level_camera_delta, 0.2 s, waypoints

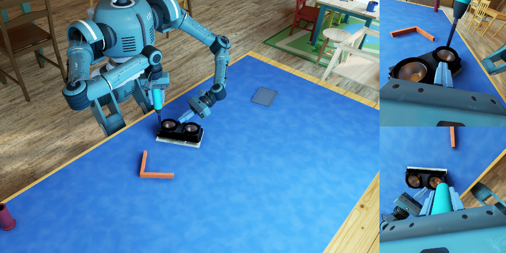R -118 855 1156, 6 100 1, -100 6 -6, 33. L -21 990 1200, -79 40 -47, -51 1 86, 0. Base. Camera 1056, 1 65 76, 100 -2 0

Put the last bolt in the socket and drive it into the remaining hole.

R499500499501500499467 L500508501502500499500 B500500500
